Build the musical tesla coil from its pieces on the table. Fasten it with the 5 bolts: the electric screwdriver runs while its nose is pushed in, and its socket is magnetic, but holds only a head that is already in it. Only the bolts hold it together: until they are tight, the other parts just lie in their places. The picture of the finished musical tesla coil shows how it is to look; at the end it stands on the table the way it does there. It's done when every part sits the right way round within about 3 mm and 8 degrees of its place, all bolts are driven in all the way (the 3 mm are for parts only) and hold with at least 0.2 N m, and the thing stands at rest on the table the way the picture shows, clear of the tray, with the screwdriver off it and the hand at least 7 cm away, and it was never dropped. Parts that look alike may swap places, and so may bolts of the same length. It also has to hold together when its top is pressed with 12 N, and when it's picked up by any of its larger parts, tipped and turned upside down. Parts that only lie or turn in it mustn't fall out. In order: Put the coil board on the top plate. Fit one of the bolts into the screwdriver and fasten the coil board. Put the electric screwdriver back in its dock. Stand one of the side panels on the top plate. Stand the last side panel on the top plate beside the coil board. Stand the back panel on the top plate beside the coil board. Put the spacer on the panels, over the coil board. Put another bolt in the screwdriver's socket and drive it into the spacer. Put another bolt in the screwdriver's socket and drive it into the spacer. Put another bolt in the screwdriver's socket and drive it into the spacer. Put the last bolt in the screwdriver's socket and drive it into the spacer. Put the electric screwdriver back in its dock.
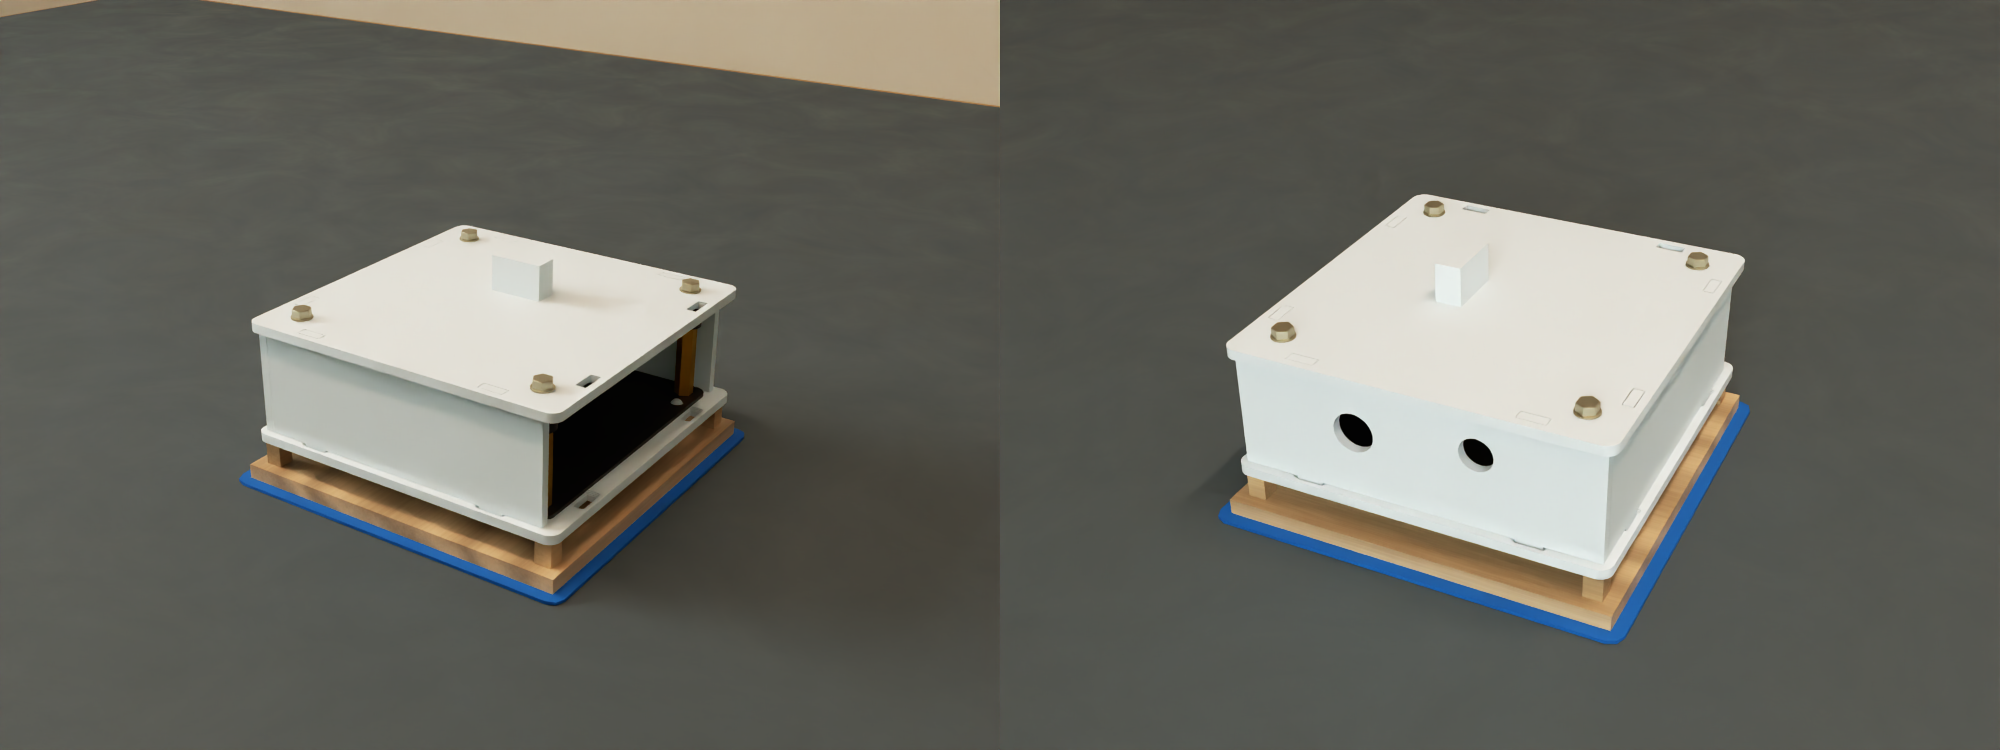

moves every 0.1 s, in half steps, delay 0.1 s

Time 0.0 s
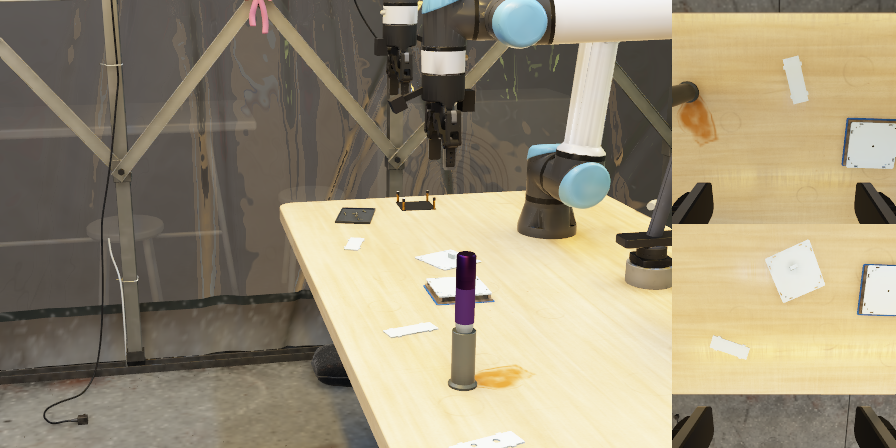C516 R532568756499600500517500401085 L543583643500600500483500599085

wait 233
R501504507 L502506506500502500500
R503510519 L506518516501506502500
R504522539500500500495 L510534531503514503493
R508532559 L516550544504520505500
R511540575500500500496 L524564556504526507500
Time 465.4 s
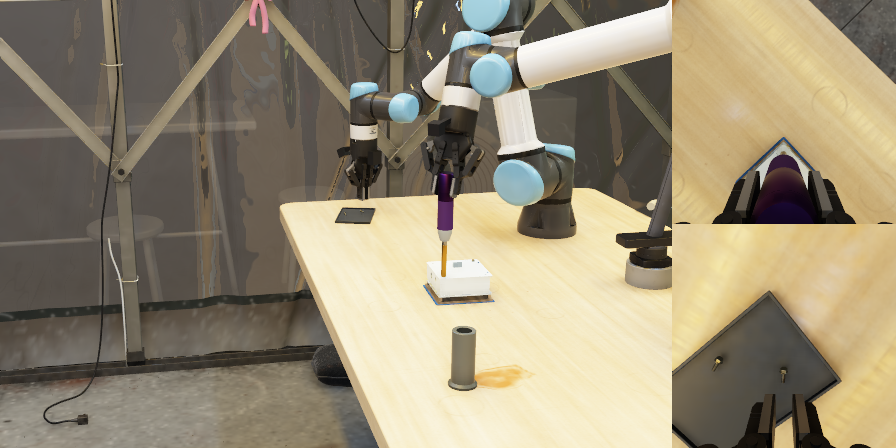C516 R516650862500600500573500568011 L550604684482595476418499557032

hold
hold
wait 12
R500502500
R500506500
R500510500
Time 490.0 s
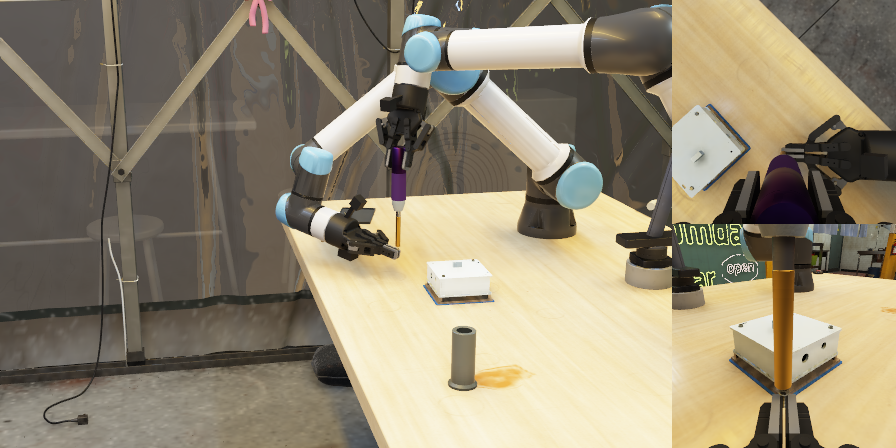C516 R527648722580520444442500418002 L530598719482595476418499557031

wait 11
L501500502
L501502502
L500502500
hold
L500500500
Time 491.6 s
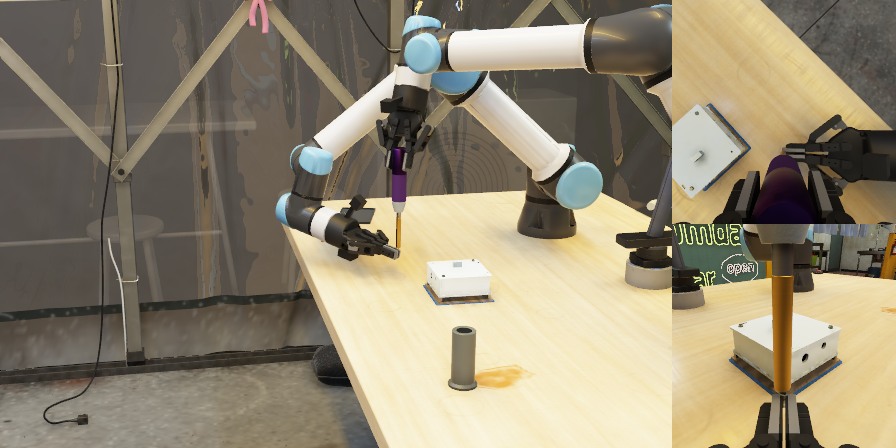C516 R527648722580520444442500418002 L530599719482595476418499557031

L500502500
L497502500
L494502500
R500498500 L497502497
L503500495
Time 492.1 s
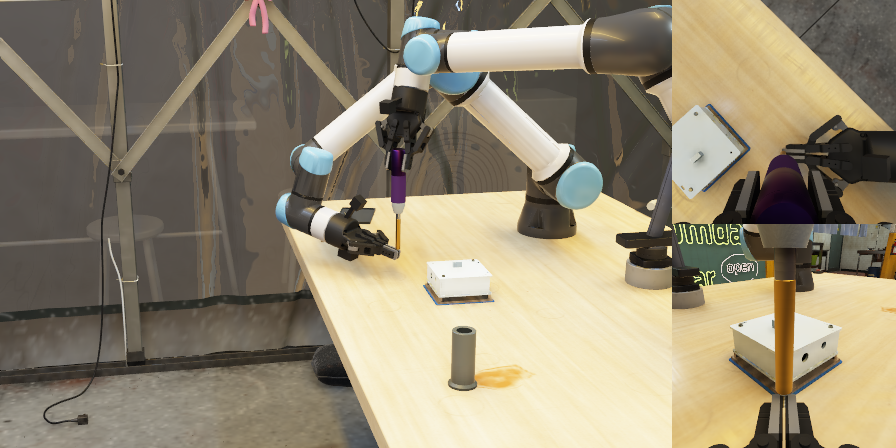C516 R527649722580520443442500418002 L529599719483596476418499557031

L506500498
L507500502
L504502505
L501502507
L497502505
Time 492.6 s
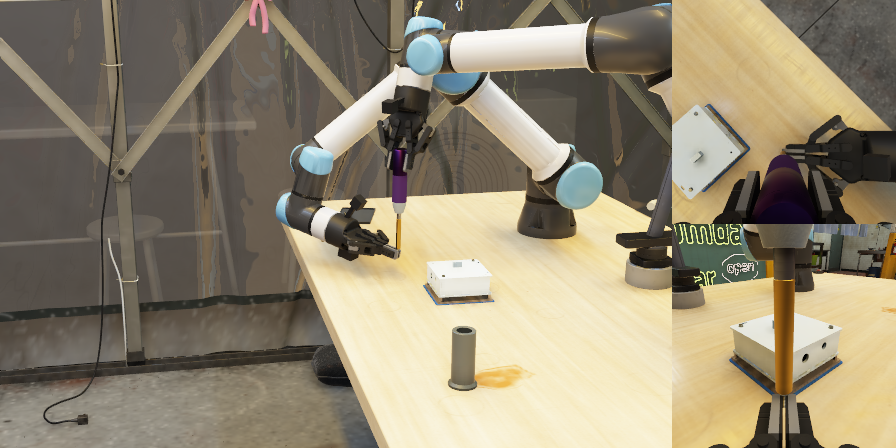C516 R527648722580520444443500418002 L530599719481595476418498557031

L494500502
L496498498
L497500497
L500500497
L502500496
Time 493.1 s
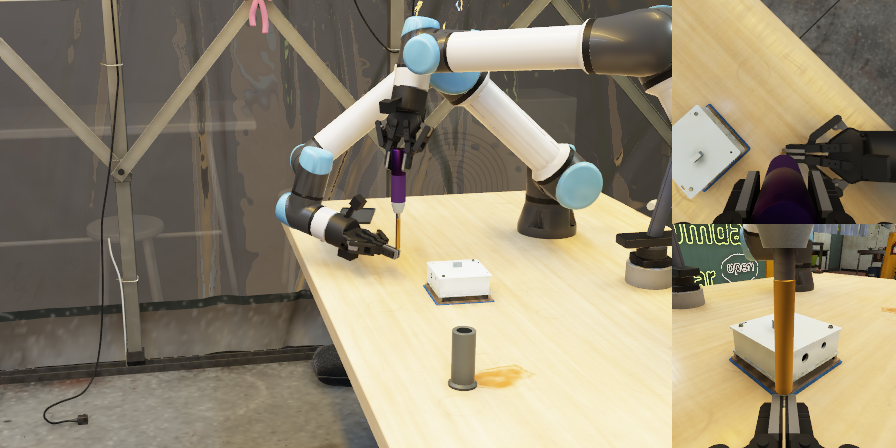C516 R527648722580520444442500418002 L529599719482595476418499557031

L504498499
L504500502
L503500503
L500500503
L497500503
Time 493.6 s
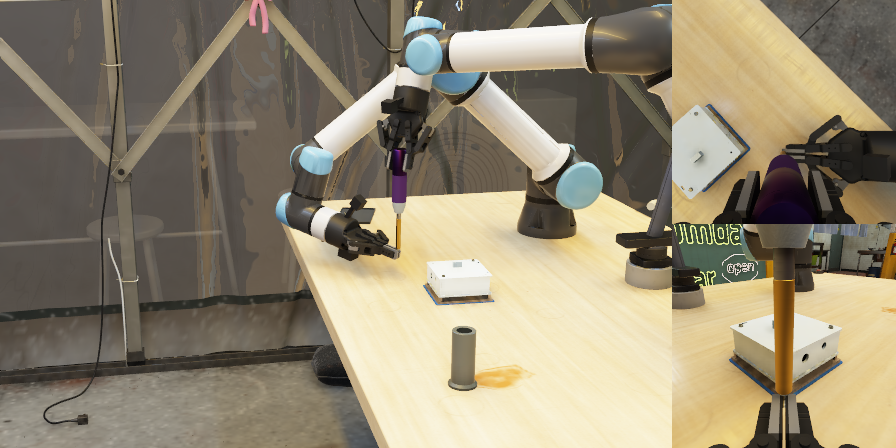C516 R527648722580520444443500418002 L530599719481595476418498557031

hold
hold
L502500499
hold
hold
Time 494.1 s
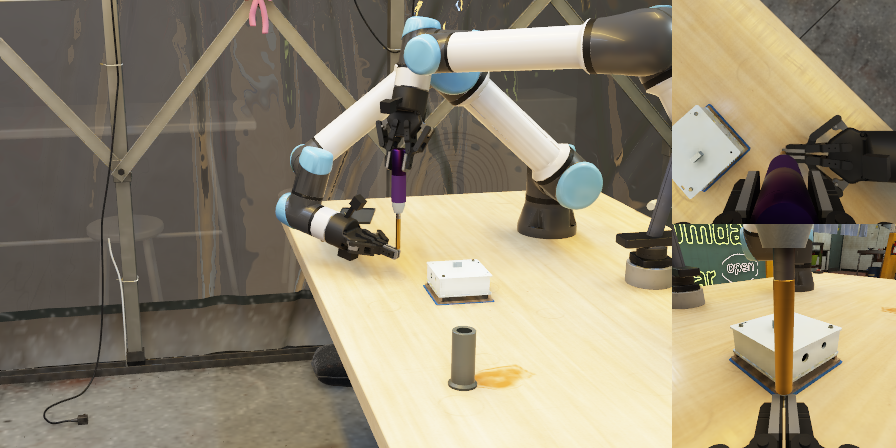C516 R527648722580520444442500418002 L530599719482595476418499557031

hold
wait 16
L500506500
L500512500
L500512500
hold
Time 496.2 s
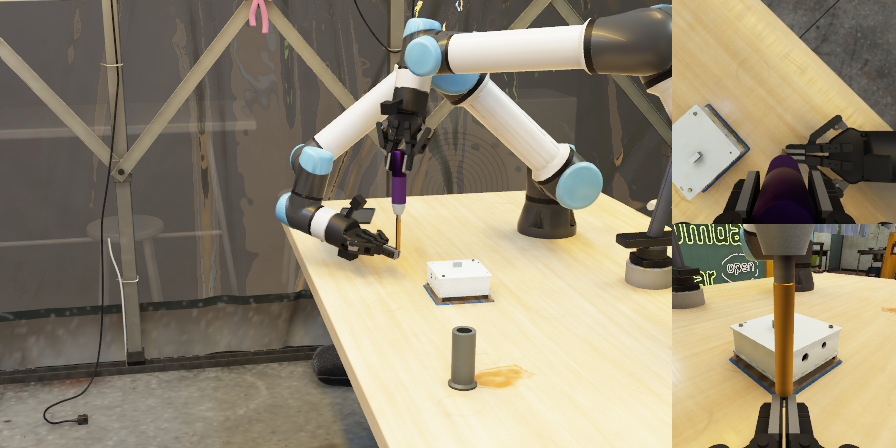C516 R527649722580520444442500418002 L530600719482595476418499557031

hold
R500496500499500498500
L500500500
L500494500
hold
